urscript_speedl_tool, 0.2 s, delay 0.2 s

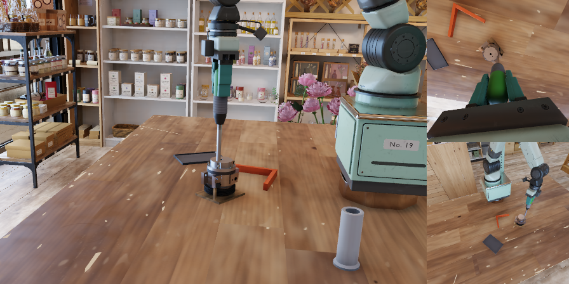R 23 156 1060, 0 100 0, 29 0 -96, 33. Camera 430, 1 26 97, 100 -3 0

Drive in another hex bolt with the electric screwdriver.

speedl(in_tool([-0.002, -0.001, 0.016, 0.00, 0.00, 0.00]), a=5)
rq_move(191)
